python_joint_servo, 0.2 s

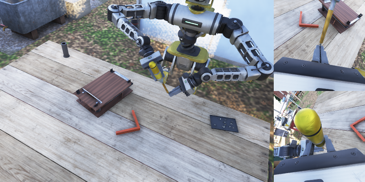R joints 93 48 -100 114 68 -25 59, 499 -31 256, 48 71 -52, 51 -71 -49, 34. L joints 65 48 -85 114 -119 37 10, 455 42 132, 37 -64 -67, -87 -50 -1, 2. Torso joints 405. Base. Camera 1273 182 921, -66 -28 -70, -44 90 6
right.servo_j([1.622, 0.837, -1.750, 1.989, 1.187, -0.435, 1.038])
right.gripper.move(0.034)
left.servo_j([1.130, 0.835, -1.487, 1.984, -2.077, 0.640, 0.182])
left.gripper.move(0.002)
torso.move(0.405)
base.move(0.000, 0.000, 0.000)

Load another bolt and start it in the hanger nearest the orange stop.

right.servo_j([1.624, 0.840, -1.750, 1.989, 1.190, -0.435, 1.034])
right.gripper.move(0.024)
left.servo_j([1.130, 0.836, -1.487, 1.985, -2.078, 0.639, 0.183])
left.gripper.move(0.000)
